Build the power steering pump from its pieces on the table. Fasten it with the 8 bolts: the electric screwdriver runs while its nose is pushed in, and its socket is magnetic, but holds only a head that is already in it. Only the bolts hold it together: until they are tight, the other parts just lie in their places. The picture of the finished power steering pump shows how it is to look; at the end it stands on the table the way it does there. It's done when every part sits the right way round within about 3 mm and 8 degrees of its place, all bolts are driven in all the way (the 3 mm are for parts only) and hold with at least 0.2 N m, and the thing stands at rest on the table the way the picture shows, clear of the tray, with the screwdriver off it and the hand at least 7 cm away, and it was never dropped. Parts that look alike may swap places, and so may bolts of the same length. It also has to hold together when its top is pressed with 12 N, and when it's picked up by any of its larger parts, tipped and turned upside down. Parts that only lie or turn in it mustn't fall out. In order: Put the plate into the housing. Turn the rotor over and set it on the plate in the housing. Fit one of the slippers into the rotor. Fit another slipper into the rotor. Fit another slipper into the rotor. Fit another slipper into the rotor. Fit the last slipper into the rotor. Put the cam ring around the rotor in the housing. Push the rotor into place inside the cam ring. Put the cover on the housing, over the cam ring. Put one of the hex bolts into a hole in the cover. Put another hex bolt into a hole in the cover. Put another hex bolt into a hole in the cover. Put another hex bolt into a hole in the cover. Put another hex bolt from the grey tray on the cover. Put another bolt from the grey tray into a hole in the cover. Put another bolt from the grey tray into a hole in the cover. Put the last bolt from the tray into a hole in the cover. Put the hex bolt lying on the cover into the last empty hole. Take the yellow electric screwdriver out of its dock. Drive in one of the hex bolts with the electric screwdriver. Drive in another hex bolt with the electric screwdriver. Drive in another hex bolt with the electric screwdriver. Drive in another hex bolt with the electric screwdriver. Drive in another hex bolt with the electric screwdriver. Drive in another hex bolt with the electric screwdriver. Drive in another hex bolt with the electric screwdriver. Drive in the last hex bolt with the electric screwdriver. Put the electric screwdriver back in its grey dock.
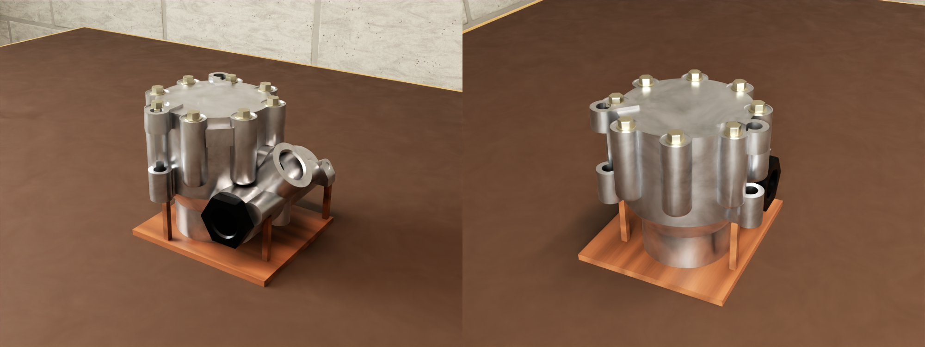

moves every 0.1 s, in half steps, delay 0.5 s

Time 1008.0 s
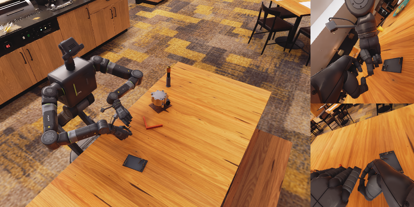C542 R449800518524557578574541447000t517538606i519553607m507545562r490543556l478542551e342766470 L449792521549584475469543585008t518469606i518436608m506457574r490460566l479461559e458765623

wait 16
L500500502
L504508500496496500500
L508518498494494502500
L510522498494496502500
L510518498494498500500
L510514498
L506510500
L502504500
hold
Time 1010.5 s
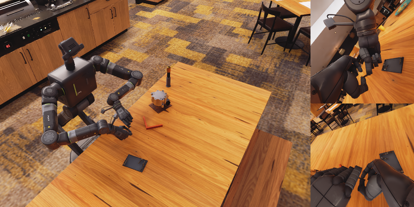C542 R449800518524557578574541447000t517538606i519553607m507545562r490543556l478542551e342766470 L450795520549583474466545583008t518469606i518436608m506457574r490460566l479461559e457768623

hold
L500498502t500499500i500501500
Lt500495500i500505500
hold
